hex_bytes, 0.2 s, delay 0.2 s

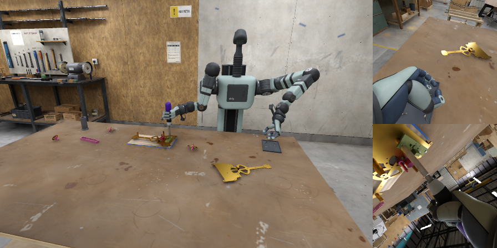R -157 362 1143, -100 6 6, -5 10 -99, 0, tips 29 53 87, 17 31 57, 4 30 57, -8 27 52. L 443 456 1046, -78 63 0, -31 -38 87, 2, tips 15 -29 91, 15 -50 92, 5 -37 62, -9 -34 55. Base. Camera 526, 0 34 94, 100 0 0

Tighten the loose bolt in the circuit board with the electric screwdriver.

8037EE807800800800FFF800800800800800800800800800800800800800800800800800800F84800800800800800800800800800800800800800800800
